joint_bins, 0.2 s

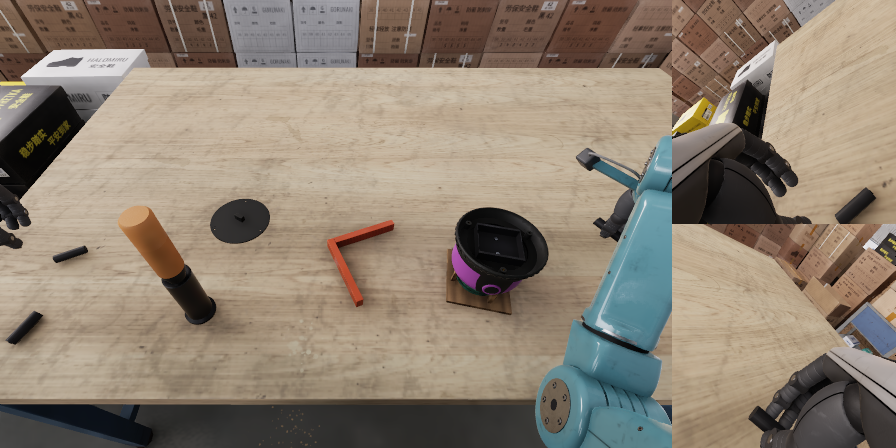R joints 39 6 20 110 -26 -100 28, 531 -452 80, 8 -1 -100, 49 -87 5, 9, tips 15 34 124, 24 58 125, 6 58 125. L joints 24 50 11 105 35 -86 28, 517 510 87, 0 0 -100, -89 -45 0, 30, tips 15 -24 124, 24 -69 126, 7 -70 125. Torso joints 205. Base. Head 0 50. Camera 190 0 494, 64 0 -77, 0 -100 0

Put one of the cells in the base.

121 148 120 139 161 124 122 0 128 128 128 128 128 128 128 128 128 128 128 128 128 128 128 128 79 128 128 128 128 128 128 128 128 128 128 128 128 128 128 128
